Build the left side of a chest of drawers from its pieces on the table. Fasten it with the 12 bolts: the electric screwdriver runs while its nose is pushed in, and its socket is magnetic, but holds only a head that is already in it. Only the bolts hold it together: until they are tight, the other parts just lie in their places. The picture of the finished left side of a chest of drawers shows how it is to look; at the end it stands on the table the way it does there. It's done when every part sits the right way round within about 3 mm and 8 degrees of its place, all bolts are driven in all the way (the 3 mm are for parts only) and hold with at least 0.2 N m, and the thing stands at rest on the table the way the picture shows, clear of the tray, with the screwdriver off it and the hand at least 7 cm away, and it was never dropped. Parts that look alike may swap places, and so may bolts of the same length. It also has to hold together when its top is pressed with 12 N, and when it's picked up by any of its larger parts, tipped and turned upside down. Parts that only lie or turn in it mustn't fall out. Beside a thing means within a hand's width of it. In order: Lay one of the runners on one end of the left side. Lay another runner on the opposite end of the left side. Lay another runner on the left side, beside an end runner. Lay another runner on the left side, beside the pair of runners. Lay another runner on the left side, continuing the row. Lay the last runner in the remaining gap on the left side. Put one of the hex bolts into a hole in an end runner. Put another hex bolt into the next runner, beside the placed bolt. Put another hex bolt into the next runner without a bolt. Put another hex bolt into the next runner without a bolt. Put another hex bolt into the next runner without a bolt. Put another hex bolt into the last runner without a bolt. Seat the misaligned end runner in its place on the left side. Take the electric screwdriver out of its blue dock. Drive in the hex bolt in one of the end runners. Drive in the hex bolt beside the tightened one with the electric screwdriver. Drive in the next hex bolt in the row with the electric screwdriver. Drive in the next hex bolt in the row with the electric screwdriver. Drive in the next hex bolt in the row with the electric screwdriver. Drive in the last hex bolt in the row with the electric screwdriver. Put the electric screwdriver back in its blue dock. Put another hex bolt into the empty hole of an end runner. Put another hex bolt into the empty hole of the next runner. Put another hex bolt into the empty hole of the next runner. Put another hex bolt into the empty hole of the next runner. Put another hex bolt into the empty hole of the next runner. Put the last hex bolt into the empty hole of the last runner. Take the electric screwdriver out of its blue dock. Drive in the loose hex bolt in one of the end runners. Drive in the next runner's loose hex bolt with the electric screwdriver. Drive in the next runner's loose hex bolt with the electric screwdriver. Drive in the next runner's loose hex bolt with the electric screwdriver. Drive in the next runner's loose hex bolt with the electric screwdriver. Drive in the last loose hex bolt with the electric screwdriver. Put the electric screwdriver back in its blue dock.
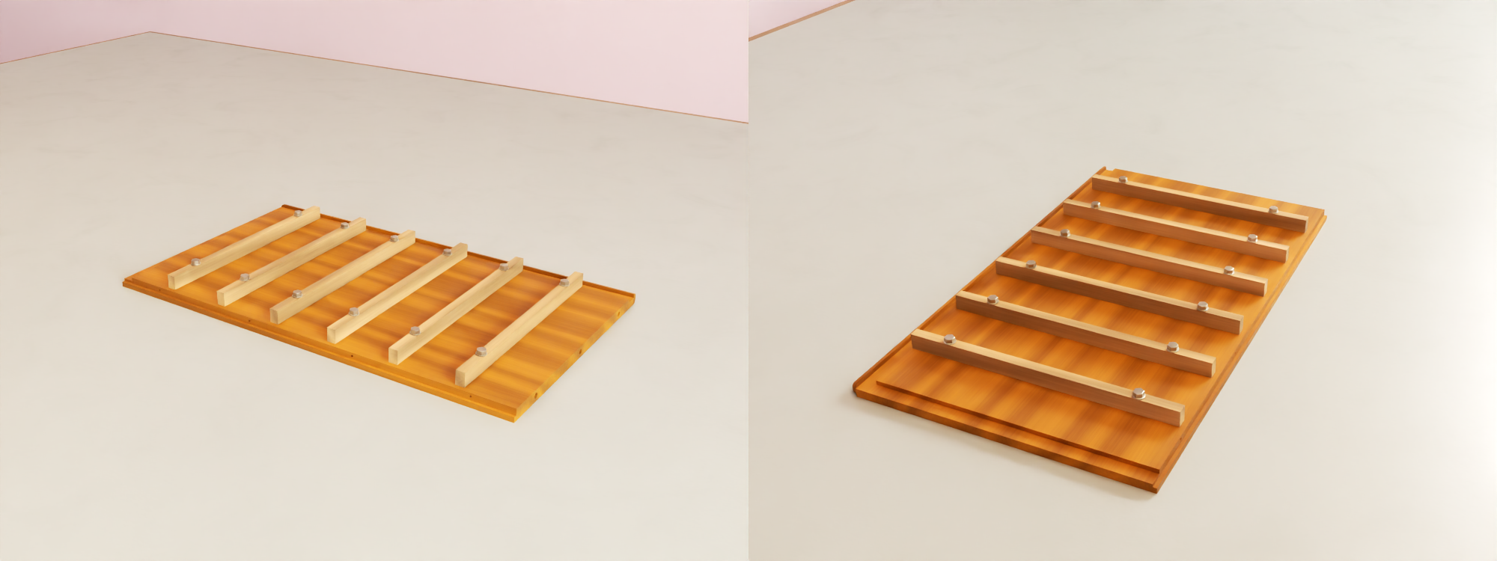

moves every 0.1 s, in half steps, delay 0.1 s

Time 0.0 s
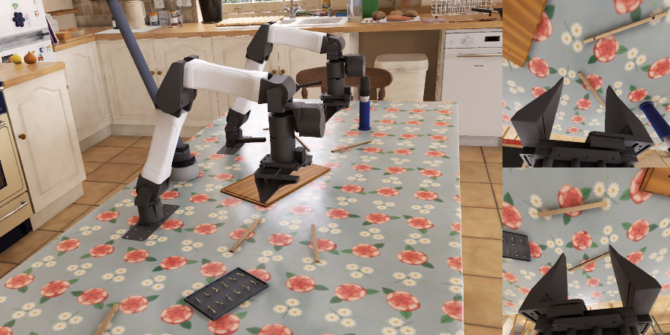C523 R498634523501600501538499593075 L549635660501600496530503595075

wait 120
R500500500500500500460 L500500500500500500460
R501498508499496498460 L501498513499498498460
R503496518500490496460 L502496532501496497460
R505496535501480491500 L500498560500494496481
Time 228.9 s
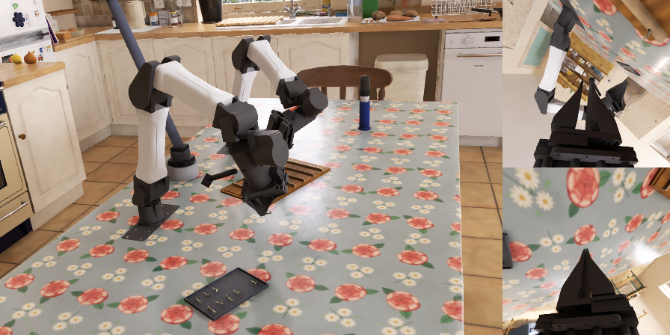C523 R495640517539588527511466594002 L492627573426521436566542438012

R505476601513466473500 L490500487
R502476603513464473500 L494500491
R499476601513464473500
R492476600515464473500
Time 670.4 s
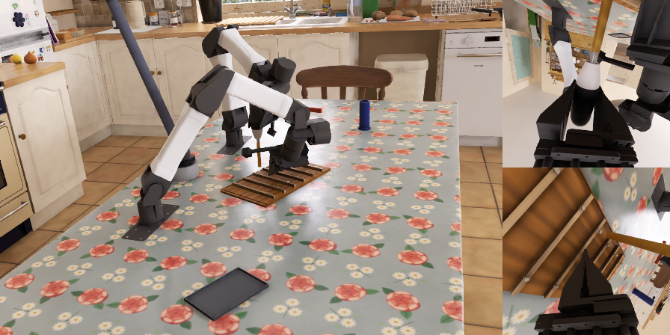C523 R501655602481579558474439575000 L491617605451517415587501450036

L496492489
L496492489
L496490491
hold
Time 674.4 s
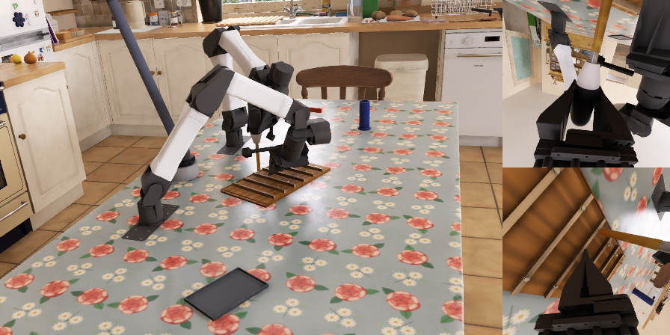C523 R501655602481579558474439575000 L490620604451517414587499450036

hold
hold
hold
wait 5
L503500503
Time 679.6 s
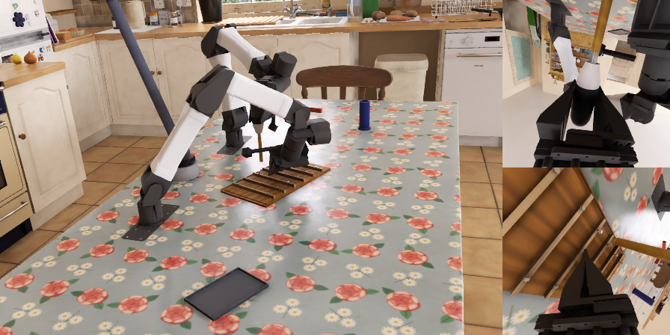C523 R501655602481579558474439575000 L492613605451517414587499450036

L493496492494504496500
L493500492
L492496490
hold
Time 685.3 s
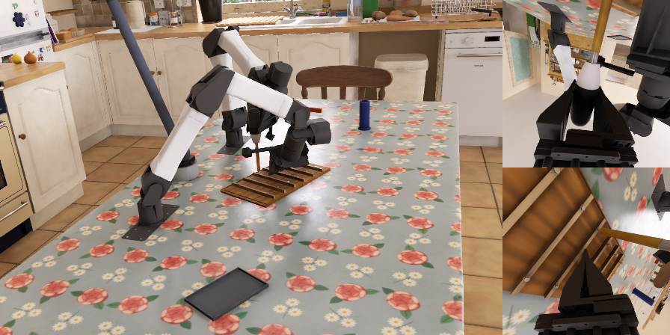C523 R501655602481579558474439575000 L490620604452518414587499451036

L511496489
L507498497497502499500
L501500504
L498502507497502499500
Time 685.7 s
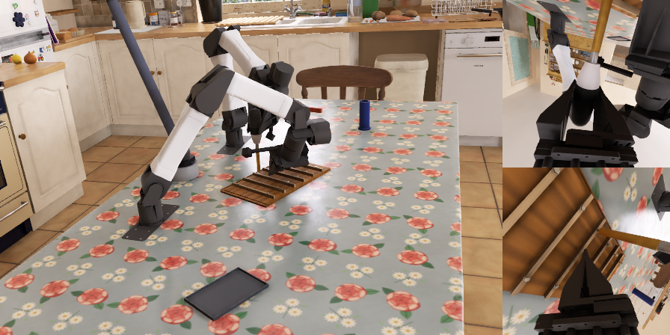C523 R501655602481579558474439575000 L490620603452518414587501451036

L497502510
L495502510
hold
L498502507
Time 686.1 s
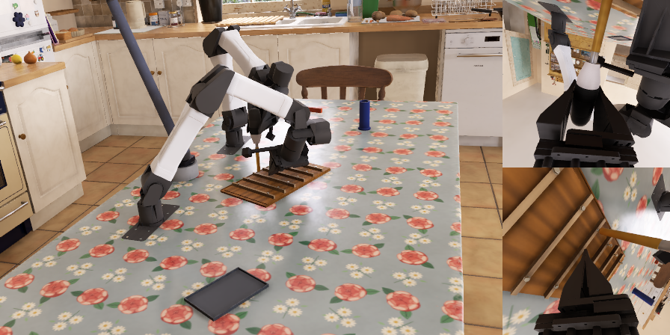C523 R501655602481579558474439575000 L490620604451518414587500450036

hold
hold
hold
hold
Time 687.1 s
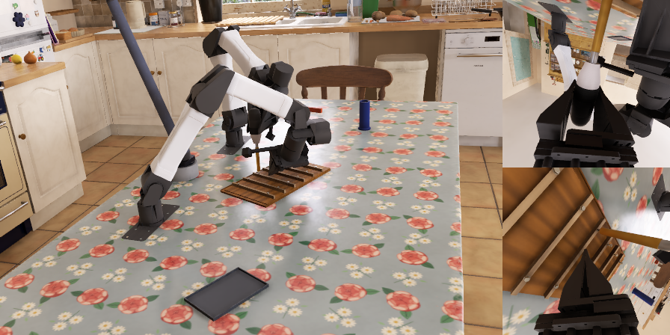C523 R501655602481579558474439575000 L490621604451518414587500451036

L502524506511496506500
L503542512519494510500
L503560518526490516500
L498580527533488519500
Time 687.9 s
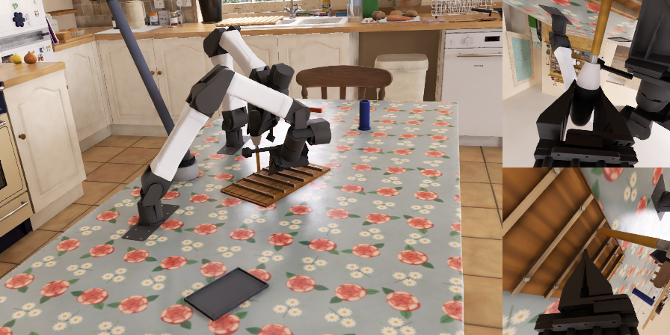C523 R501655602481579558474439575000 L490622604451518415587500450036

L493604542
hold
hold
hold
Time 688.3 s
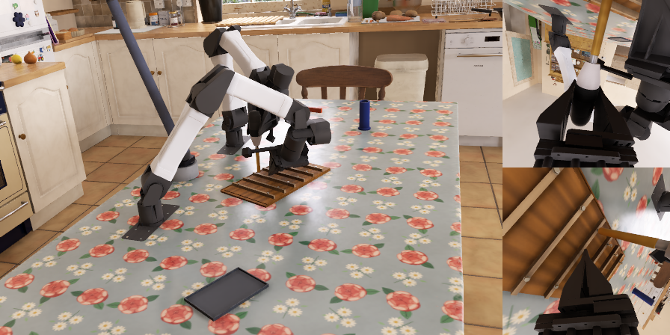C523 R501655602481579558474439575000 L490622604451518415587500450036

hold
hold
L491604542
hold
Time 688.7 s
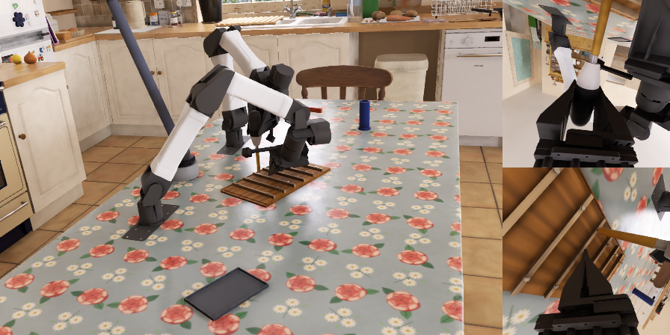C523 R501655602481579558474439575000 L490622604451518415587500450036

hold
hold
hold
hold
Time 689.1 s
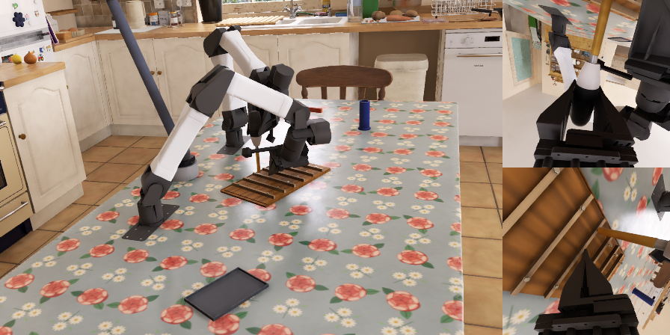C523 R501655602481579558474439575000 L490622604451518415587500450036

hold
hold
L490604540
hold
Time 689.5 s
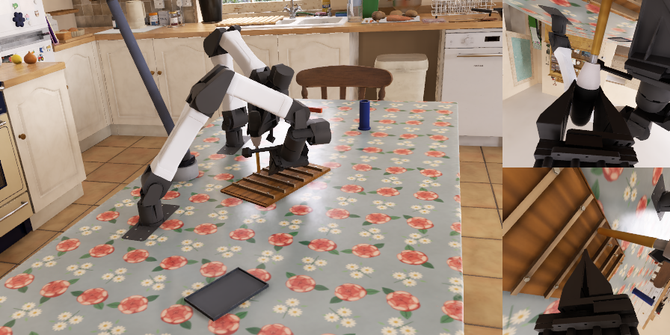C523 R501655602481579558474439575000 L490622604451518415587500450036

hold
hold
hold
hold
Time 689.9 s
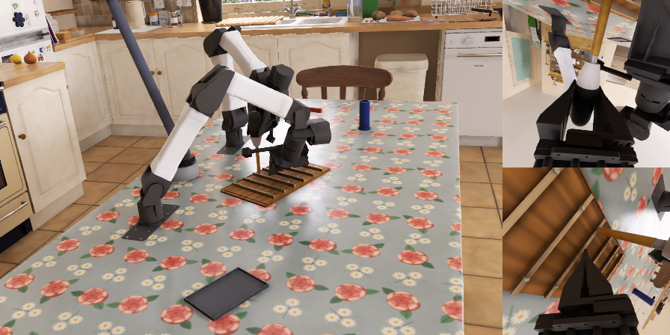C523 R501655602481579558474439575000 L490623604451518415587500450036

hold
hold
L491604542
hold
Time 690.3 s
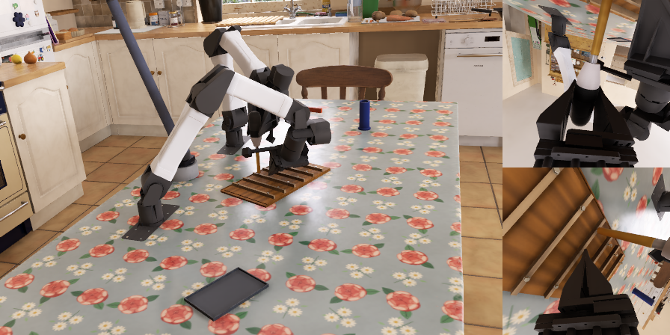C523 R501655602481579558474439575000 L490623604451518415587500450036

hold
hold
L490602540
hold
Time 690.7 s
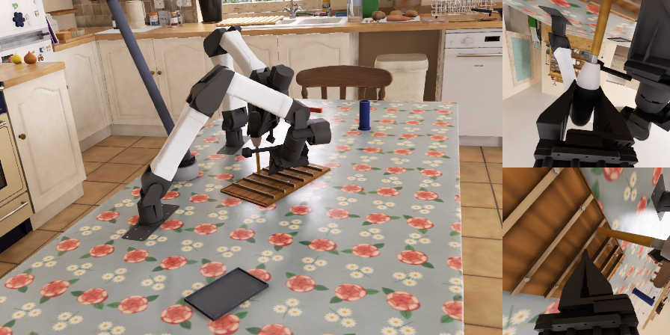C523 R501655602481579558474439575000 L490623604451518415587500450036

L490602540
hold
hold
L490602540
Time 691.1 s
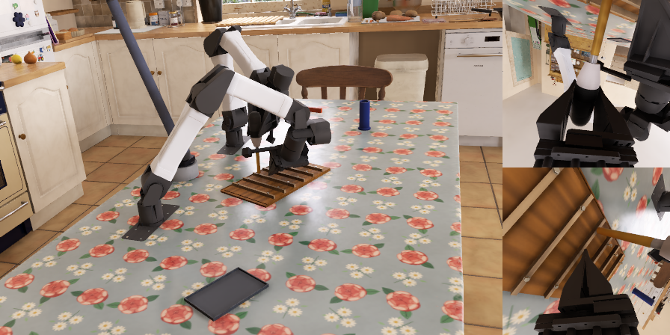C523 R501655602481579558474439575000 L490623604451518415587500450036

L490604540
hold
hold
hold
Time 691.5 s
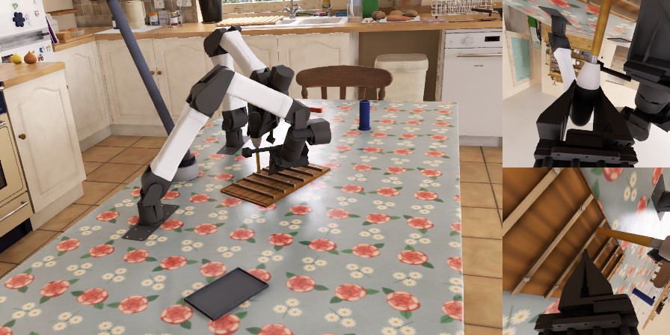C523 R501655602481579558474439575000 L490623604451518415587500450036

hold
hold
hold
hold
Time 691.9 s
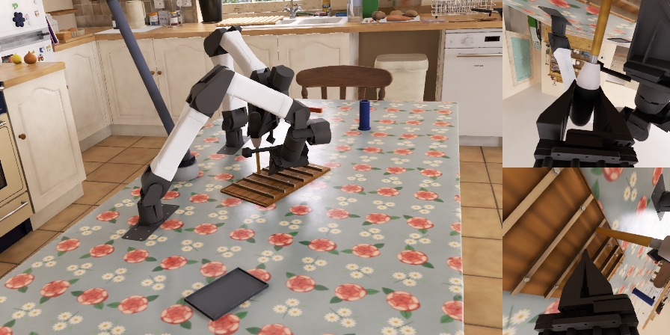C523 R501655602481579558474439575000 L490623604451518415587500450036

hold
L489602543
hold
hold
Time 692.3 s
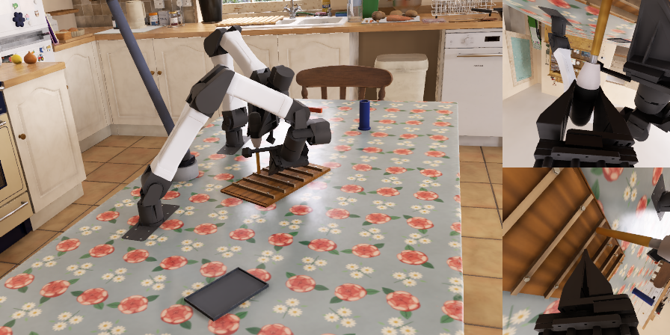C523 R501655602481579558474439575000 L490623604451518415587500450036

hold
L488602541
hold
hold
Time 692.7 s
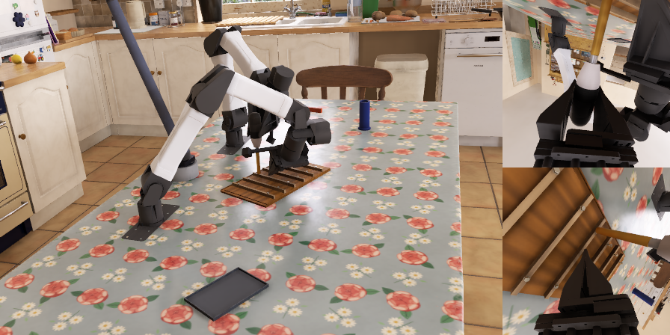C523 R501655602481579558474439575000 L490624604451518415587500450036

hold
L488602541
hold
hold
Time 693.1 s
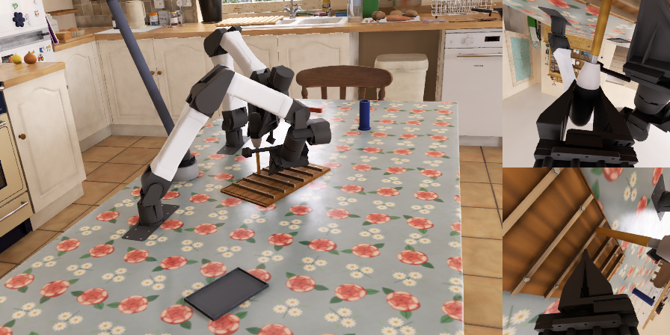C523 R501655602481579558474439575000 L490624604451518415587500450036

hold
hold
hold
hold
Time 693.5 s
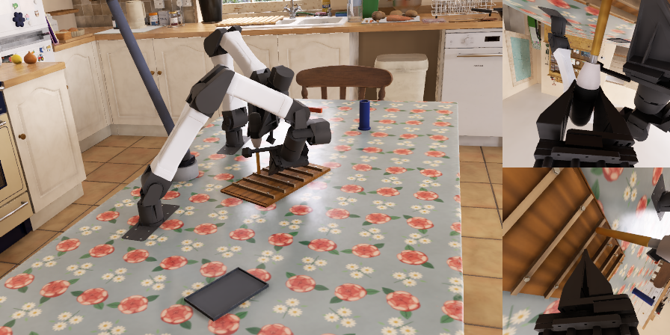C523 R501655602481579558474439575000 L490624604451518415587500450036

L490604540
hold
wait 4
L489606543
hold
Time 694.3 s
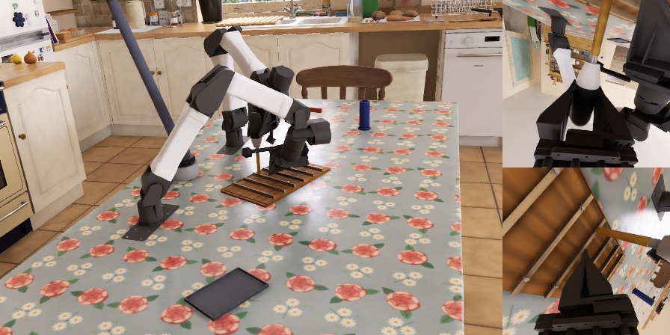C523 R501655602481579558474439575000 L490624604451518415587500450036

hold
hold
hold
hold
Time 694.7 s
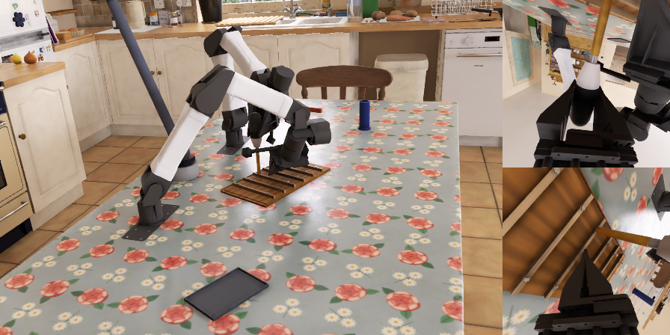C523 R501655602481579558474439575000 L490624604451517415587500450036

hold
hold
hold
hold
hold
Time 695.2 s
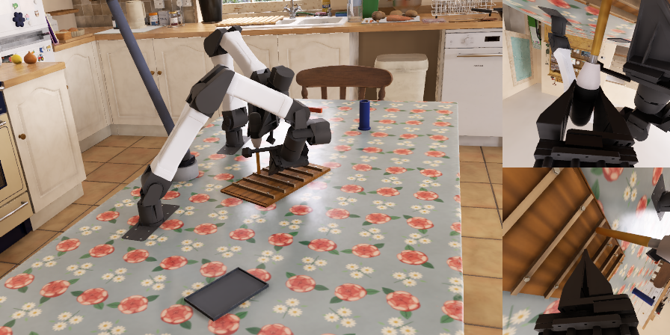C523 R501655602481579558474439575000 L490624604451517415587500450036

hold
hold
L492594535541486522500
L496570523533488517500
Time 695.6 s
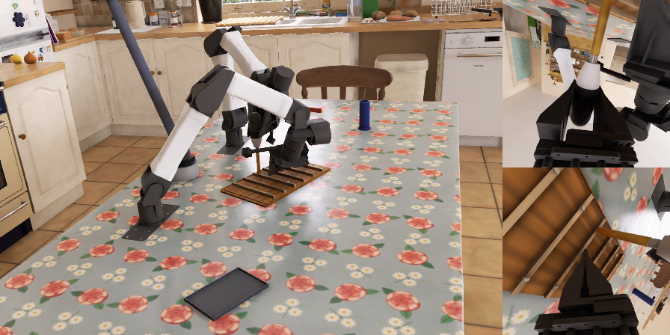C523 R501655602481579558474439575000 L490624604451517415587500450036

L502542510522490513500
L506506500509494505500
L508476493497498497500
L508452488485502489500
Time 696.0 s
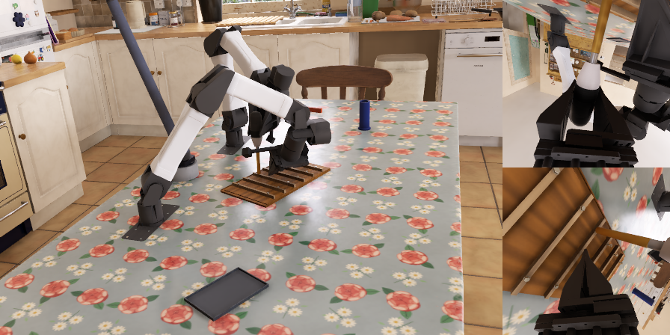C523 R501655602481579558474439575000 L491623604452517414587502451036

L507432486478506483500
L504416483472508479500
L503406481470508478500
L505412485
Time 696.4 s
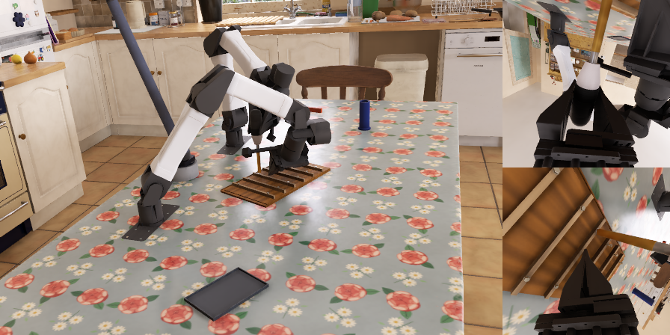C523 R501655602481579558474439575000 L491619603452516414587497451036

L501430491480506487500
L498452494488506492500
L497462497493504494500
L499466498494502496500
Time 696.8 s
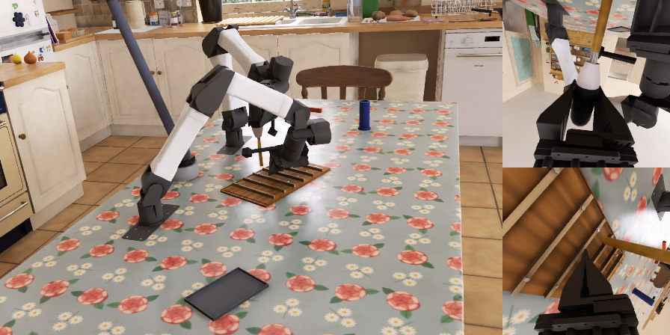C523 R501655602481579558474439575000 L491615603452516414587496450036

L503464497491502495500
hold
L502460493
hold
hold
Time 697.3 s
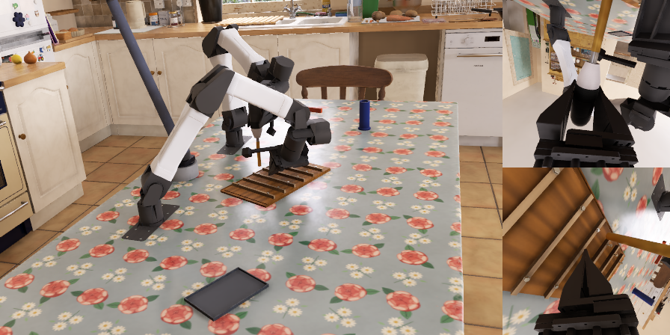C523 R501655602481579558474439575000 L491616603451517414587499451036

hold
hold
hold
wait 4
L507456497
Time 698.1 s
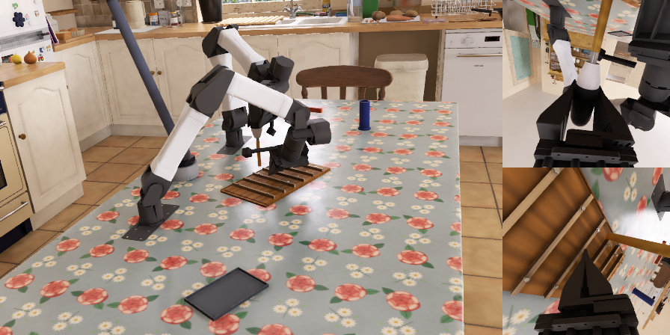C523 R501655602481579558474439575000 L491616603451517414587499451036

L513452506485502489500
L524446516484500487500
L535444529485496489500
L539444538486494491500
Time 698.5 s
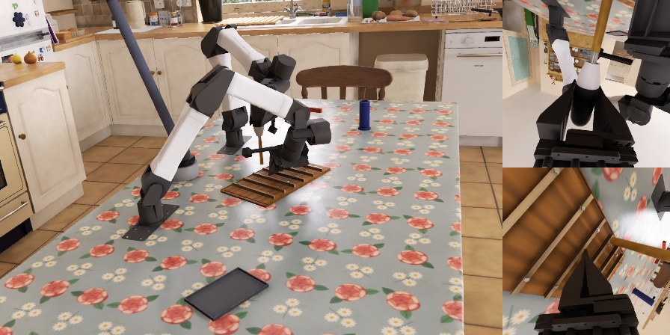C523 R501655602481579558474439575000 L494614607454517413588498453036

L536446542488494492500
L523460536489496494500
L513474527490498495500
L504486511491500495500
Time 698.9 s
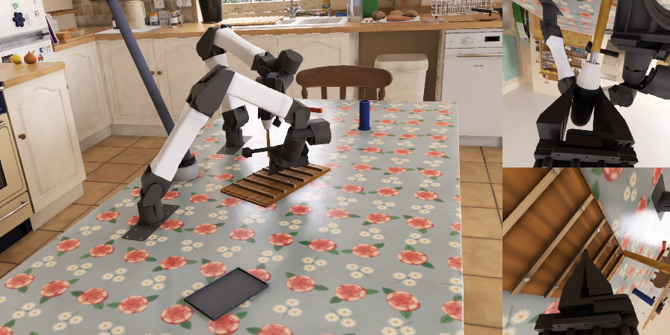C523 R501655602481579558474439575000 L500612614461517410592499460036

L496498500
L493500494494504496500
L497494493
L497488493
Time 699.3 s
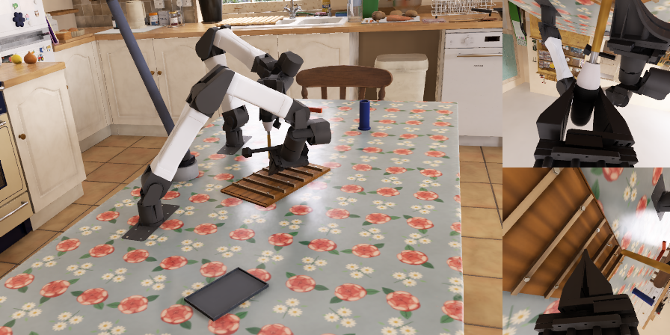C523 R501655602481579558474439575000 L500615615462518409592501461036

L497488493
L497490493
L497488493
hold
